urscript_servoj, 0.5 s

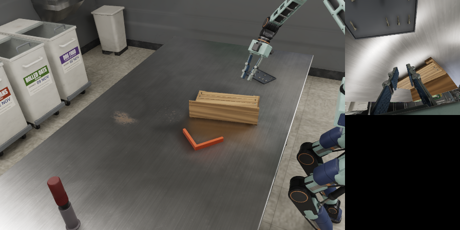R joints 39 48 5 93 39 56 50, 530 -159 64, 21 54 -81, -93 37 0, 28. Torso joints 306. Base. Camera 193 1237 859, 41 -70 -59, -88 -46 -6
servoj([0.6769, 0.8308, 0.0837, 1.6188, 0.6734, 0.9732, 0.8650])
rq_move(203)
set_torso([0.306])
set_base([0.000, 0.000, 0.0000])

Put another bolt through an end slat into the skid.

servoj([1.0448, 0.9952, 0.1328, 1.5761, 0.8071, 1.2092, 0.6002])
